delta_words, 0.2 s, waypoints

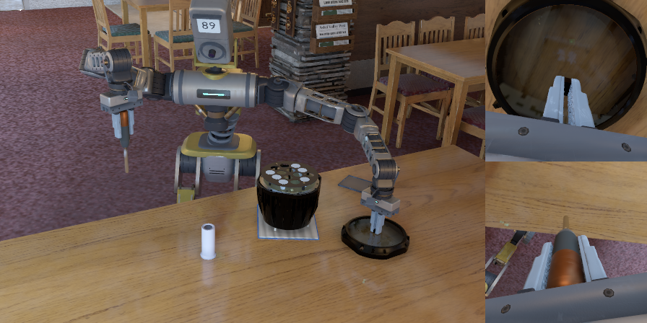R -326 633 1487, 0 100 -1, -69 -1 -72, 31. L 440 949 1493, 0 100 -1, -67 1 74, 7. Base. Camera 991, 1 44 90, 100 -2 0

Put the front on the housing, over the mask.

R up 1 close 31 L up 3 tipaway 0 close 7 B500500500
